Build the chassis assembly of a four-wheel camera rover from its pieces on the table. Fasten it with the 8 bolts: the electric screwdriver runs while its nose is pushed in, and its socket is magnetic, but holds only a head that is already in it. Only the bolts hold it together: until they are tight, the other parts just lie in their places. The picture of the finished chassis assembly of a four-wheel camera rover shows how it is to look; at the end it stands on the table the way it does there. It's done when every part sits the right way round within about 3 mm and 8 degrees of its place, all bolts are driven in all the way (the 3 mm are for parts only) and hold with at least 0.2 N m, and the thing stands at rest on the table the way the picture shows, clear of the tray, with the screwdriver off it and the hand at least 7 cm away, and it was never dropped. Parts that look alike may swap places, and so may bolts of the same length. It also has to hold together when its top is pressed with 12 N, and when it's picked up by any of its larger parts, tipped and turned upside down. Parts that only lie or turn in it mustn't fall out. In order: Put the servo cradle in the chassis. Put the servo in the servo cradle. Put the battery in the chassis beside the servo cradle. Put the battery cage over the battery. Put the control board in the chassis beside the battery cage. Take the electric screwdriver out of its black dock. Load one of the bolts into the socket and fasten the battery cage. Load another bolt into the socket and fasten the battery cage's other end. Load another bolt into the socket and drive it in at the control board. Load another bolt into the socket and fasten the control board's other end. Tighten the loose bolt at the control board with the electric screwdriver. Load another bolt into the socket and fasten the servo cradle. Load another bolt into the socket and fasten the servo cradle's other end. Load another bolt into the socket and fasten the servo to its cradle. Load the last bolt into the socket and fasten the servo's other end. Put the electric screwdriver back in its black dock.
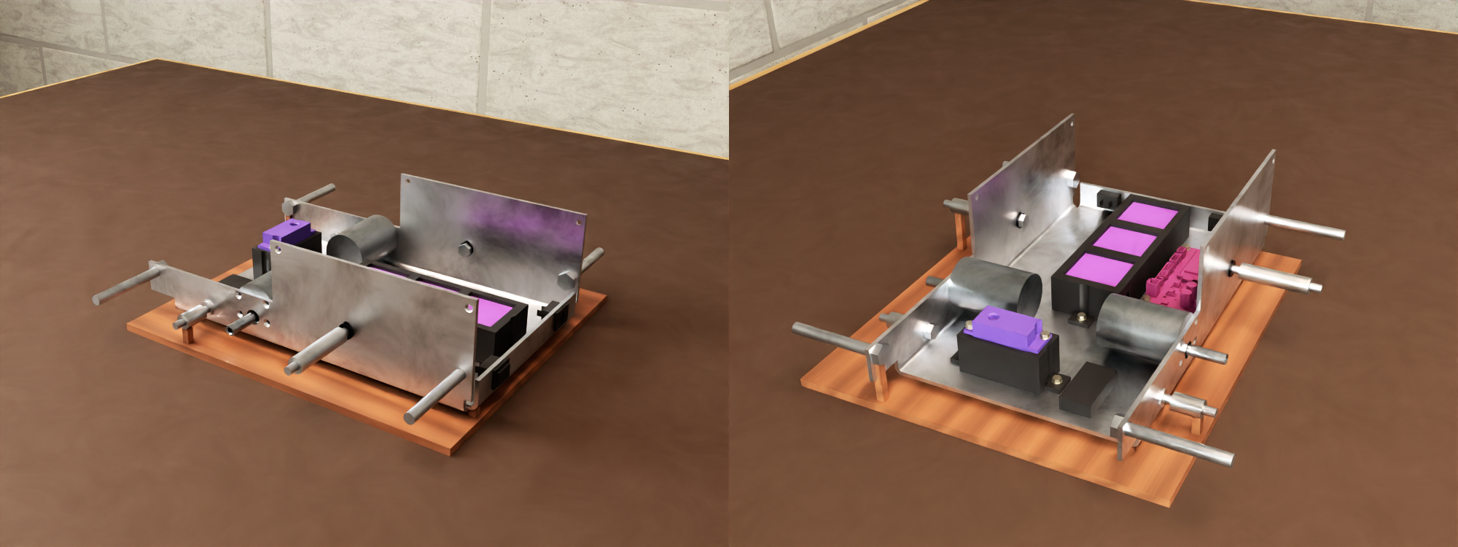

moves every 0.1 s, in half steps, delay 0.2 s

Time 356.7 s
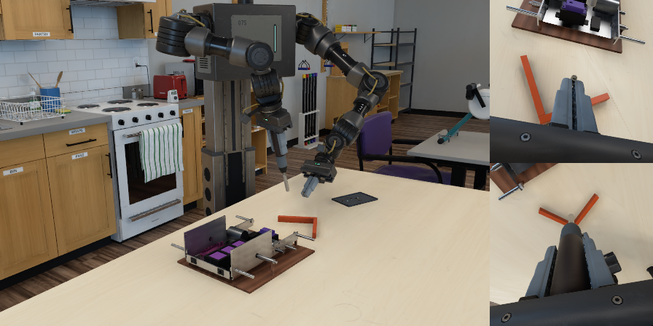C515 R526584588520595524441492580030e453500579 L547628613449560439423500564002e620549692

R530514538508500493500
R525518530506500494500
R518520522
R511518514
R505512509
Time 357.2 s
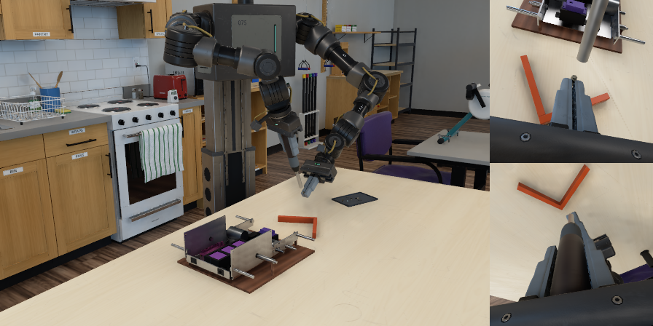C515 R536588600527591533440489579030e458507580 L547628613449560439423500564002e620549692

R502506503 L501498502
R500500500502500499500
hold
hold
hold
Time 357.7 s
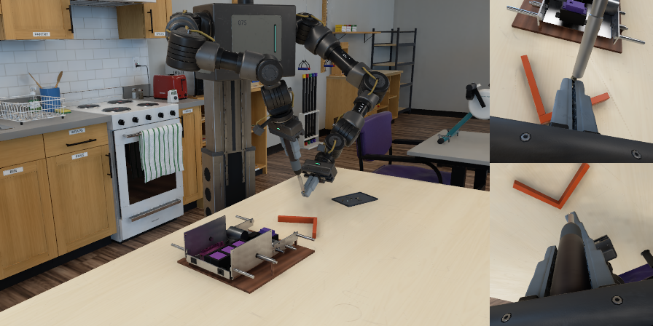C515 R537591601527590534440489579030e459509581 L548627613449560439423500564002e620549692

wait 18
L498498501
L497494502
L498490504
L498492501
L499494498
L497496499
